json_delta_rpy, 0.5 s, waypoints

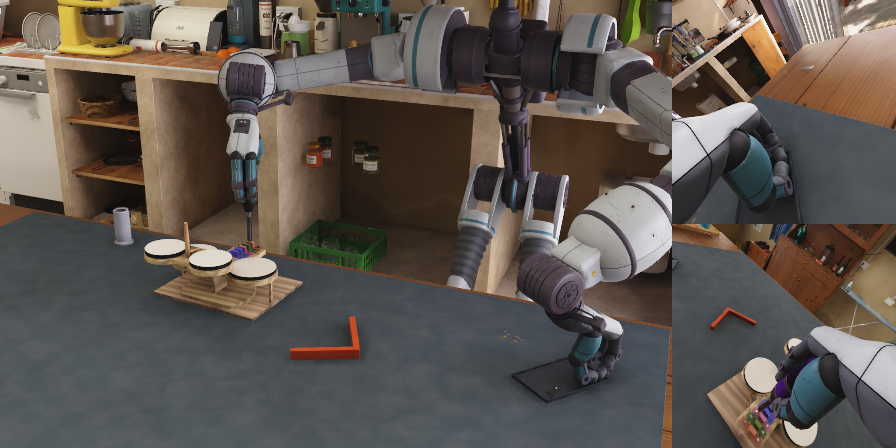R 627 -418 977, -1 1 -100, 94 34 0, 25, tips 22 36 153, 34 81 154, 9 82 154. L 709 359 763, -1 4 -100, 89 -45 -3, 0, tips 24 -48 133, 28 -66 135, 9 -54 85. Base. Camera 2017 472 1547, -84 -41 -37, -44 90 0

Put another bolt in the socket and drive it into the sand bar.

{"right": {"position": {"x": -0.4, "y": 0.4, "z": 0.8}, "rotation": {"roll": 0.3, "pitch": 0.2, "yaw": 0.0}, "grip": 0.09, "thumb": {"thumb_x": 1.0, "thumb_y": 26.1, "thumb_z": -9.0}, "index": {"index_x": -1.4, "index_y": -10.6, "index_z": -2.8}, "middle": {"middle_x": -0.6, "middle_y": -15.3, "middle_z": -6.1}}, "left": {"position": {"x": -0.4, "y": 0.0, "z": -1.3}, "rotation": {"roll": -0.1, "pitch": -0.2, "yaw": -0.2}, "thumb": {"thumb_x": -0.1, "thumb_y": 3.9, "thumb_z": 0.0}, "index": {"index_x": -0.9, "index_y": -7.7, "index_z": 0.2}, "middle": {"middle_x": -0.1, "middle_y": 0.1, "middle_z": 0.5}}, "base": {"forward": 0.1, "left": 0.6, "turn_left": 0.0}}
